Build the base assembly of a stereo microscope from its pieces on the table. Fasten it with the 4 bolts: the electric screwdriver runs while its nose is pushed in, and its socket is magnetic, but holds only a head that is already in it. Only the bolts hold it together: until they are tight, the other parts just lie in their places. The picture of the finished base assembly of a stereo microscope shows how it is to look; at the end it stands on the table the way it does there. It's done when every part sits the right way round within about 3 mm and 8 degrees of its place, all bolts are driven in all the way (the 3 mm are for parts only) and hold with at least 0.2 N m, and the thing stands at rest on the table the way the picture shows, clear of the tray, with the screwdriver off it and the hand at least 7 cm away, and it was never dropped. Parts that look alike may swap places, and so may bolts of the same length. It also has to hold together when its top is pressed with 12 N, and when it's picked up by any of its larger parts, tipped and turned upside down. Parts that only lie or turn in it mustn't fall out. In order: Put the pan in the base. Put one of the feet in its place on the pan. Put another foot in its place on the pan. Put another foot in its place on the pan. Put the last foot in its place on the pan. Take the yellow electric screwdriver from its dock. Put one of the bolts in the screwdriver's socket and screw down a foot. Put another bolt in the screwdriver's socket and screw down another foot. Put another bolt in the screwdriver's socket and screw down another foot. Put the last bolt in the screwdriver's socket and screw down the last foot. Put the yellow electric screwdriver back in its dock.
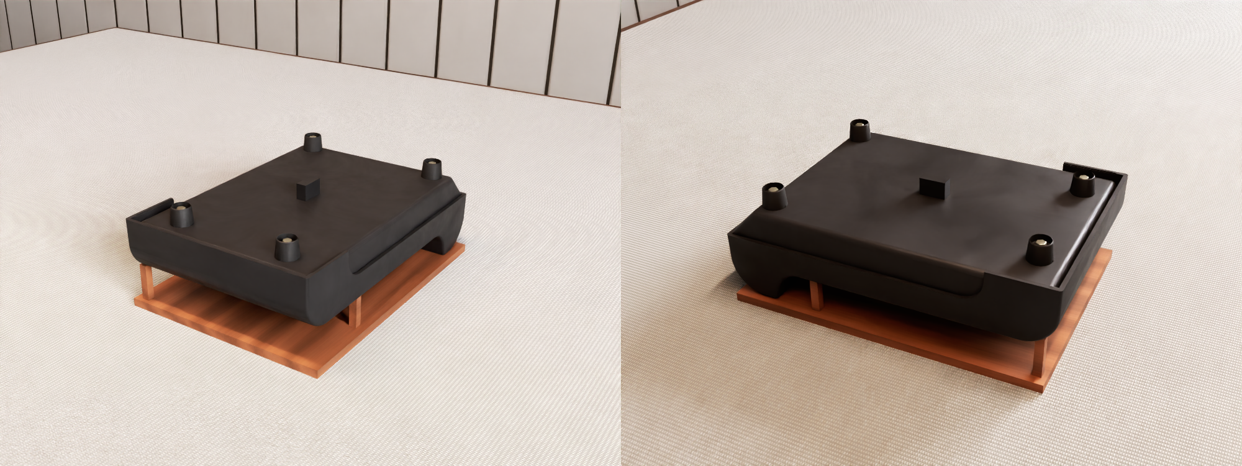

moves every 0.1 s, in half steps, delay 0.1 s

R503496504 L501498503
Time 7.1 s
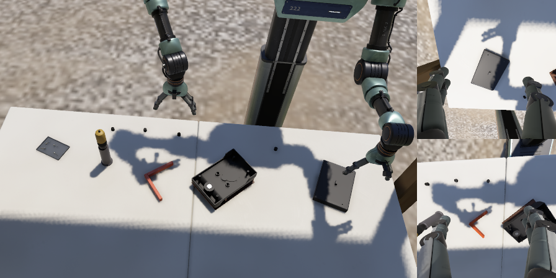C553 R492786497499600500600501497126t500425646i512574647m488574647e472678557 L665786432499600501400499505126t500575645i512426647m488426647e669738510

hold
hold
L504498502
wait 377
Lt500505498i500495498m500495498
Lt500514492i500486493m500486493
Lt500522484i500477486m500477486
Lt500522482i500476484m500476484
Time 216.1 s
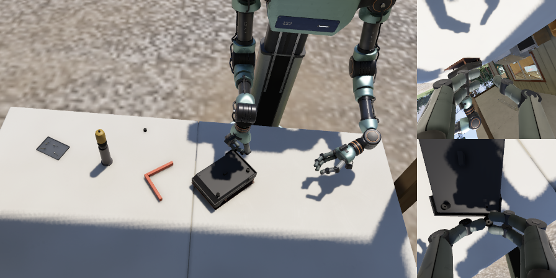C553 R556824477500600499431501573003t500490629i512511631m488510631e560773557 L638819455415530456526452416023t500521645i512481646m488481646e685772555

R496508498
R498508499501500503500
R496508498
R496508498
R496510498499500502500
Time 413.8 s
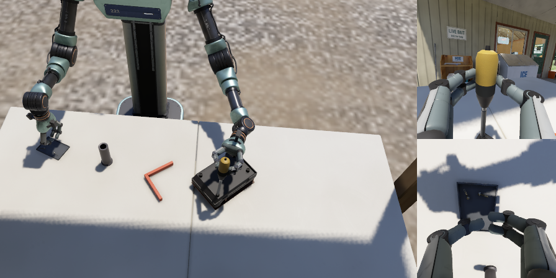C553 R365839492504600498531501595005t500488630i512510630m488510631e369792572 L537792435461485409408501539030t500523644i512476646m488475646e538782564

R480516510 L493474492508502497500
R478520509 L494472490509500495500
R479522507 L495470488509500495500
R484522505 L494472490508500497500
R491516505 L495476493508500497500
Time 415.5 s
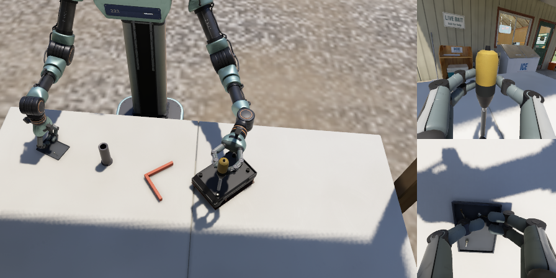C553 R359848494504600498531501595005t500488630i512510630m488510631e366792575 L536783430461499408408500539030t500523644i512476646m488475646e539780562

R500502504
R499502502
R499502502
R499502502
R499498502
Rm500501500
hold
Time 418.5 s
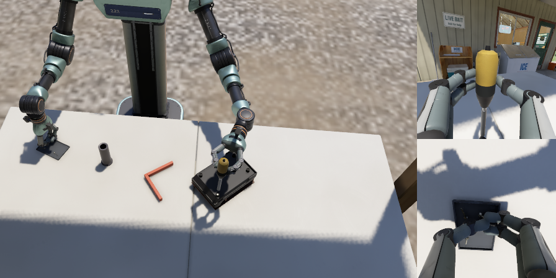C553 R359847495504600498531501595000t500496629i512504630m488502630e365792575 L536783430461499408408500539030t500523644i512476646m488475646e539780562

hold
Rt500504497m500498498
hold
hold
Rm500497498
Rt500505496
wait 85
R499496502 L497494505
R499486502 L493494510500502500500
R501476503499504497500 L486494515497504501500
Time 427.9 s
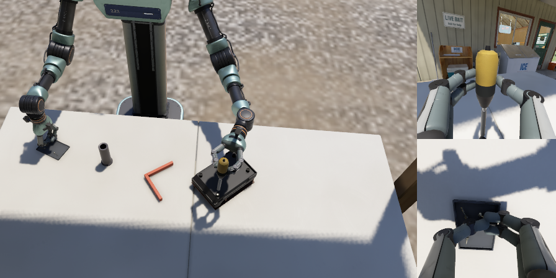C553 R359847494504600498531501595000t500496629i512504630m488503630e366792575 L536783431461499408408500539030t500523644i512476646m488475646e539780562

R512474503498518490500 L475490523497508501500
R524476505497532483500 L464490532495512502500
R533480505498544477500 L457490541495514502500
R539484506500552473500 L451490550495516502500
R542486505502554470500 L449488549495516502500
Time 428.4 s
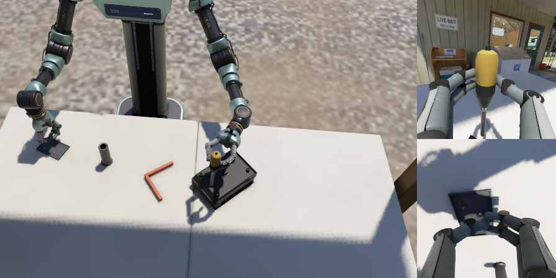C553 R365841495514599494551498586000t500496629i512504630m488503630e363793577 L528782437453496412412500547030t500523644i512476646m488475646e540784568

R540490504504554469500 L448490548494518504500
R538492503509554469500 L448490548494518504500
R536492504511552468500 L450490547494518504500
R536492504512552466500 L450488547493518501500
R538490505515552465500 L452490548493518501500
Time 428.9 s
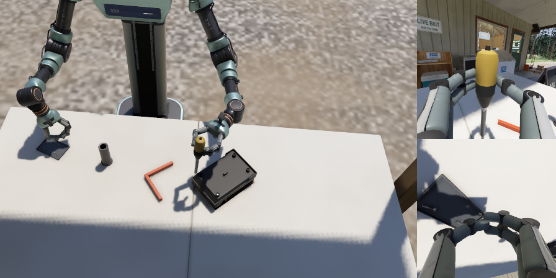C553 R376838495537592487583474550000t500496629i512504630m488503630e361794582 L514780450440490421420501560030t500523644i512476646m488475646e541788576

R535492506519548467500 L452490548494518504500
R534492503520548468500 L452490548494518504500
R536494504521546466500 L448490546495518502500
R538496505524546465500 L446488547495518502500
R535496506527546464500 L447488545494518504500
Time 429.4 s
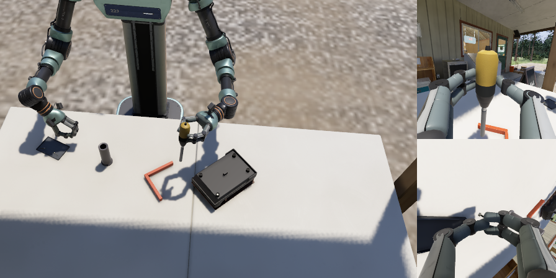C553 R387836495556580480582443503000t500496629i512504630m488503630e360796587 L500778463428485432431503572030t500523644i512476646m488475646e539791583

R535494506528544465500 L448490546494518504500
R533494505528542465500 L450490547492518503500
R534494503529540463500 L451490550492518503500
R534494503531540464500 L451494550495518502500
R536494504533538465500 L450494547495518502500
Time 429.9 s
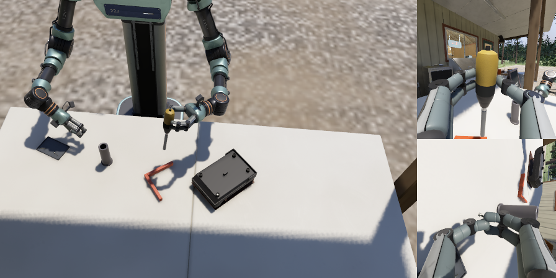C553 R397835496571565473551426456000t500496629i512504630m488503630e361798592 L486776476419479446444506582030t500523644i512476646m488475646e535795587

R536494504534536463500 L450492547495518502500
R533494505534534463500 L451490545494518504500
R535496506536536462500 L449490549494518504500
R535496506536534462500 L448492550495518502500
R532494507536532462500 L450492547495518502500
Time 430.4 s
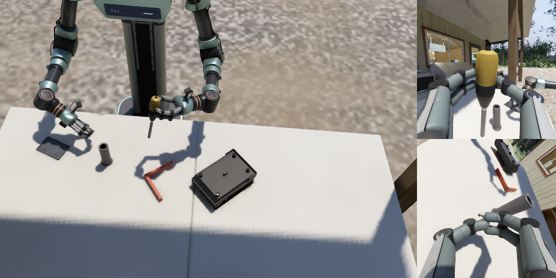C553 R406834496580549465505437423000t500496629i512504630m488503630e365800597 L472775488411475461458509590030t500523644i512476646m488475646e528798591

R532494507537530460500t500505497 L451490545494518504500
R533494505538528459500 L449490544494518504500
R531494504537528460500 L451490545495516502500
R533494505537526460500 L453492546493516501500
R535492506538524459500t500504498i500496498 L453494546493516501500
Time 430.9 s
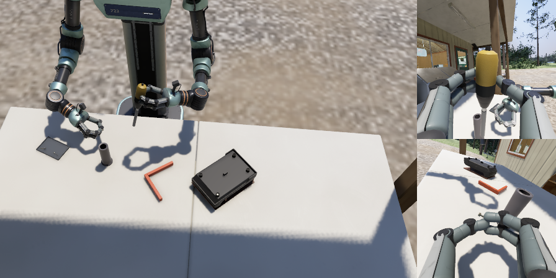C553 R416832497584532456463474411000t500496629i512504630m488503630e371802602 L459773501407471477472513595030t500523644i512476646m488475646e517801594

R533494505538524459500 L456494541495516502500
R531496504538524459500 L462494532496514503500
R531496504538522459500t500503498m500498499 L473494523497508501500
R532496502538520459500i500497498 L483494516497504501500
R530494503535516461500
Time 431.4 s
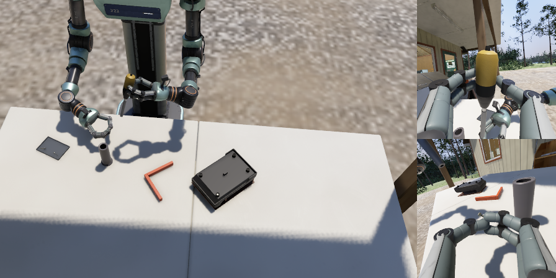C553 R425831498582517446443525422000t500496629i512504631m488503630e380803608 L448772511406469490484517597030t500523644i512476646m488475646e507803596

R527496504529514468500 L498496504500502500500
R516496503520510478500
R510496503512506486500
hold
L501498503
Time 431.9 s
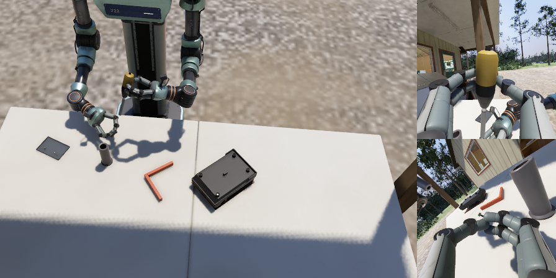C553 R430830498579509439446557438000t500496629i512504631m488503630e387804610 L447772512405469491485517597030t500523644i512476646m488475646e506803595

hold
hold
hold
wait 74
R501498503 L500500500501500503500
R501498503500502500500 L500508496503498504500
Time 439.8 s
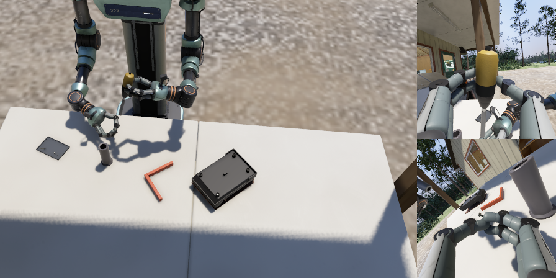C553 R430830498579509439446557438000t500496629i512504631m488503630e387804611 L447772512405469491485517597030t500523644i512476646m488475646e506803596

R501498503498506499500 L499520488505498507500
R501498503498508499500 L502530483511498510500
R502498501496508498500 L503540477514496513500
R502498501496510498500 L503546475514494513500
R501498503496510498500 L503544477514496513500
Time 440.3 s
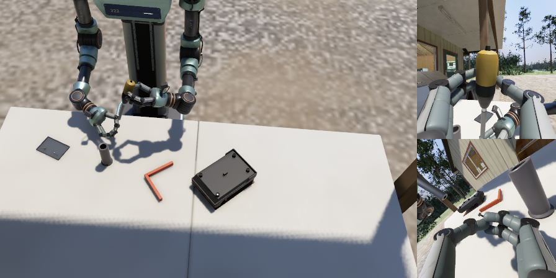C553 R431830498575507435443556440000t500496629i512504631m488503630e389803613 L447780506409461485482506598030t500523644i512476646m488475646e504803595

R499498502496508500500 L501534480512496512500
R500498500496506500500 L500522487509498509500
R502498501498504499500 L499514493506498505500
R501496503 L501506498
hold
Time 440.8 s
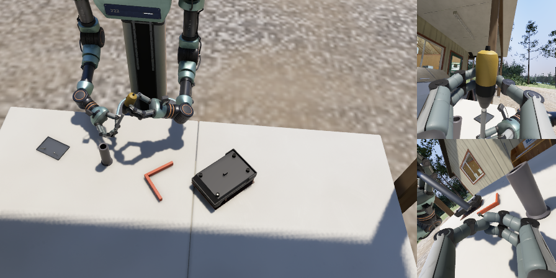C553 R431830498571505430440555442000t500496629i512504631m488503630e391803615 L448788502413455480479497598030t500523644i512476646m488475646e502802593

hold
L499496502
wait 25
Li500520493
hold
hold
hold
hold
hold
hold
hold
hold
hold
hold
hold
hold
hold
hold
hold
hold
hold
hold
hold
hold
L497500501
L496506500
L494506499
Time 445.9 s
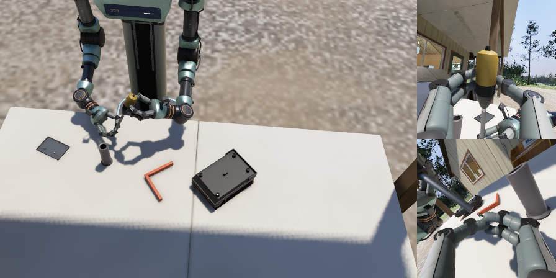C553 R431830498571505430440556443000t500496629i512504631m488503630e391803615 L448788502413456479479496598030t500523644i512476646m488475646e502802592

L496504500
L496504503
L496502503
L496500503
hold
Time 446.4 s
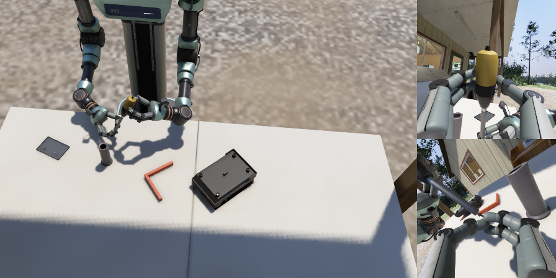C553 R431830498571505430440556443000t500496629i512504631m488503630e391803615 L447791501413455479479496598030t500523644i512476646m488475646e501802592

L498498504
hold
L496498503
hold
L496496509496498498500
L493494514493496496500
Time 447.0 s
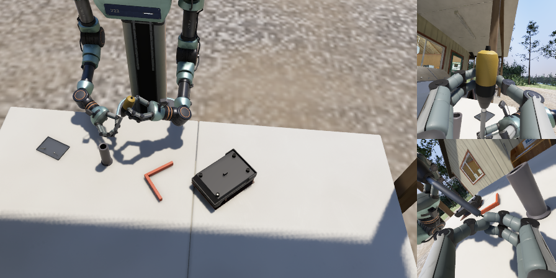C553 R431830498571505430440556443000t500496629i512504631m488503630e391803615 L446791501413456479479497598030t500523644i512476646m488475646e501802592

L489494517488496492500
L488494521486494488500
L487494522486492488500m500519495
L488494521487494491500
L491496513491496496500
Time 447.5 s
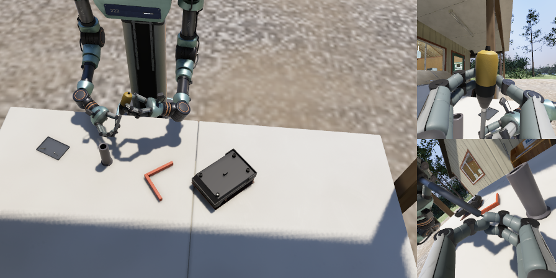C553 R431830498571505430440556443000t500496629i512504631m488503630e391803615 L443791506410461479473510596030t500523644i512476646m488475646e499803598

L496496507496498498500
hold
hold
hold
L499496502
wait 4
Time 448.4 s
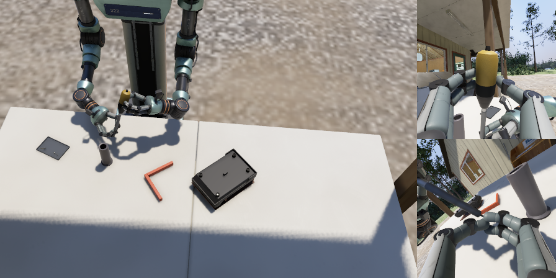C553 R431830498571505430440556443000t500496629i512504631m488503630e391803615 L442791507410462479472513595030t500523644i512476646m488475646e499803599

hold
hold
hold
Lm500519494
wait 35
Rt500500498i500500498m500501499
Rt500495500i500505500m500506500
Rt500491500i500508500m500509500
Rt500491501i500508501m500508501
hold
hold
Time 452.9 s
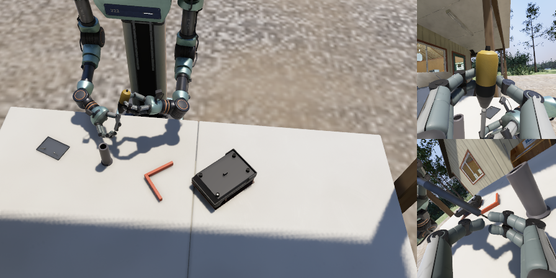C553 R431830498571505430440556443008t500487629i512512631m488512630e391803615 L442791507410462479472513595030t500523644i512476646m488476646e499803599

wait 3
R499500502 L501496503
R494504499499498502500 L503488504
R486508497496494507500 L508480506
R469508491494484517500 L529474501501498498500
R452506485491474527500t500501500 L555472493504496497500
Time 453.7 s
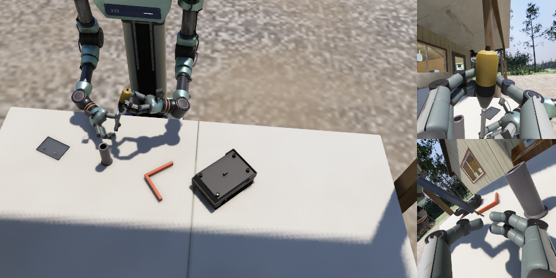C553 R429831497573506431440554441009t500486629i512513631m488512631e389803614 L443789508410462479472513595030t500523644i512476646m488476646e499803599

R444504482490468535500 L573476487504494495500
R441504480488464539500 L583480481504492495500
R442502478487460540500 L588484479504490495500
R443502479488458543500 L590488480506490496500
R450500484488460543500 L588492481506492496500
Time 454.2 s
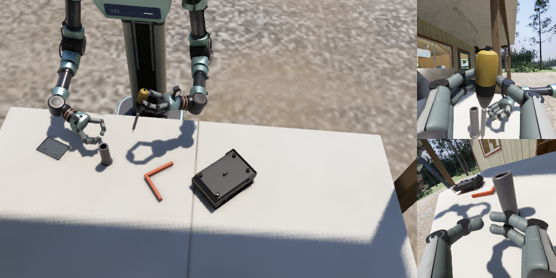C553 R415833492585525455449528419008t500487629i512513631m488512631e371801597 L463784503410468472467510594030t500523644i512476646m488475646e519802599

R452498485486460542500i500499500 L588494479505492494500
R454500484487460540500 L587492478505490494500
R455498482486460542500 L591490478506490496500
R457498483488462543500 L588492479506490496500
R454498484488460543500 L587494478505490494500
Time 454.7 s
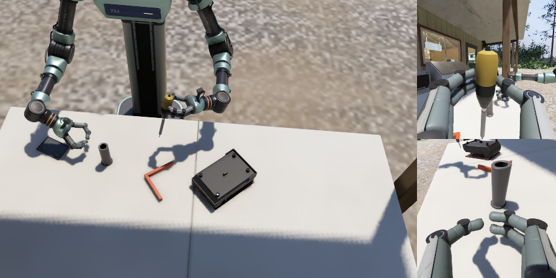C553 R400835487580558484481499402008t500487629i512512631m488512631e365792574 L490783495411475462459506591030t500523644i512476646m488475647e545792598

R458498486486460542500 L584494479505490494500
R460500487486460542500i500499500 L587492478506490496500
R458502486488460543500m500499500 L588490479507490495500
R458502486488460543500 L586490480505492494500
R453500486485460544500 L587492478505492494500
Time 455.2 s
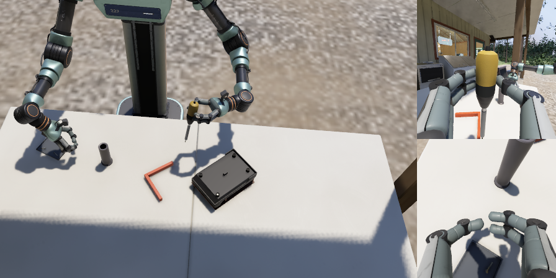C553 R388836483554584501522488403007t500487629i512511631m488512631e368784561 L514781489414483453452503587030t500523644i512476646m488475647e558781595

R453500486486460542500 L587492478507490495500
R452502485486460542500t500501500 L587492478507490495500
R453504488486460542500 L582494478504490495500
R449502486486460542500 L583496476505490494500
R445500484486462542500 L586496475505490494500
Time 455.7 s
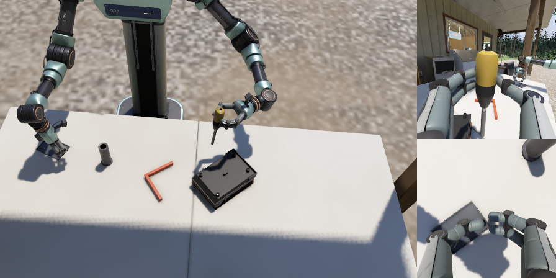C553 R374838479516599503561492421006t500488629i512511631m488511630e373782557 L538781482417490445444500583030t500523644i512476646m488475647e564773589

R449502486488466539500 L575500479504492495500
R453504491490470533500i500499500 L561508485504494495500i500519494
R463502493493478523500m500499500 L532514494504496497500
R478502496496486513500 L509516500
R487500500496494507500 L498510504
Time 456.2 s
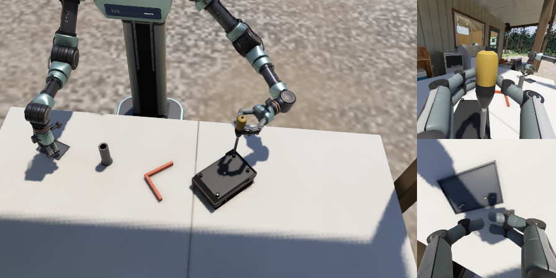C553 R362838475488599495579506440006t500488629i512510631m488511630e375783558 L555783477420495440440499580030t500523644i512476646m488475647e563771581

hold
hold
Ri500501500
hold
hold
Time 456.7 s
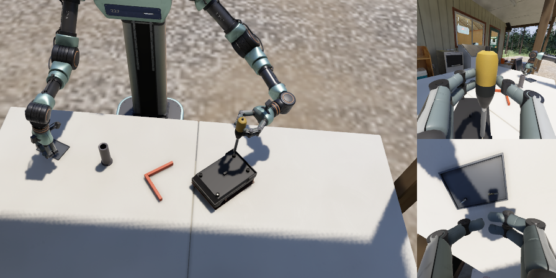C553 R361839475485599493581508442005t500488629i512510631m488510630e376784559 L555785477420496440440499580030t500523644i512476646m488475647e563771580

R499498502
hold
hold
hold
hold
hold
hold
hold
hold
hold
Lm500520493
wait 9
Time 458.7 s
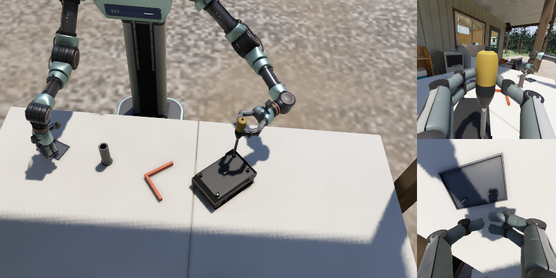C553 R361839475485599493581508442005t500488629i512511631m488510630e376784559 L555785477420496440440499580030t500523644i512476646m488476646e563771580

hold
hold
hold
hold
hold
hold
hold
hold
Lt500477490
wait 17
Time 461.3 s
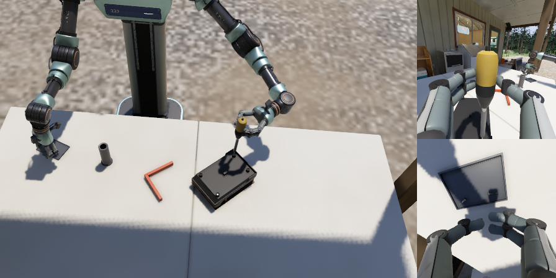C553 R361839475485599493581508442005t500488629i512511631m488510630e376784559 L555785477420496440440499580030t500523644i512476646m488476646e563771580

hold
hold
hold
hold
hold
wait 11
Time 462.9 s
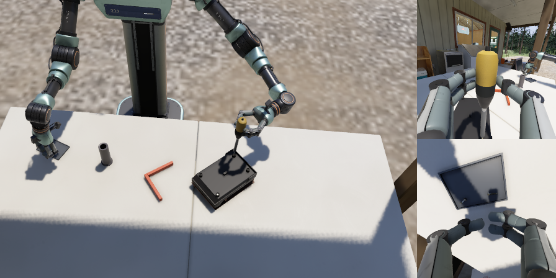C553 R361839475485599493581508442005t500488629i512511631m488510630e376784559 L555785477420496440440499580030t500523644i512476646m488476646e563771580

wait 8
L498498504
L501506503
L501510503
L501506503
L499500502
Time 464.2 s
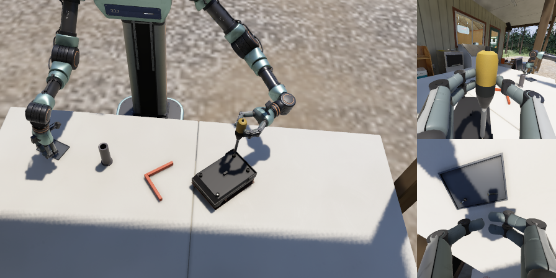C553 R361839475485599493581508442005t500488629i512511631m488510630e376784559 L555787477420496440440499580030t500523644i512476646m488476646e562771579

hold
hold
hold
hold
hold
hold
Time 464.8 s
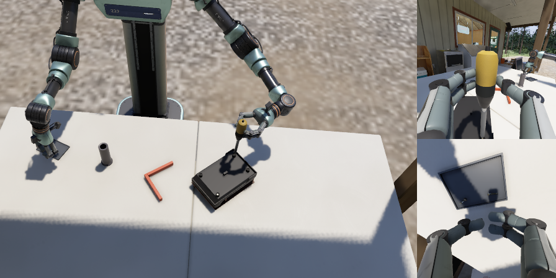C553 R361839475485599493581508442005t500488629i512511631m488510630e376784559 L555788477420496440440499580030t500523644i512476646m488476646e562771578

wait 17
Lt500477491
hold
hold
hold
hold
